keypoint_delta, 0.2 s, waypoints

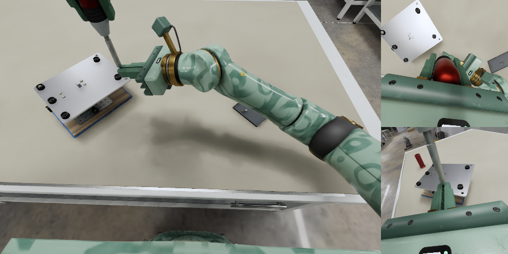R -157 299 333, -92 27 27, 28 0 96, 3. L -169 168 340, 0 96 28, 100 -1 3, 36. Base. Camera 455, 0 86 51, 100 0 0

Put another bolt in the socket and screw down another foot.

R500500500502500504499500495 L500498500464500498536499501 B500500500
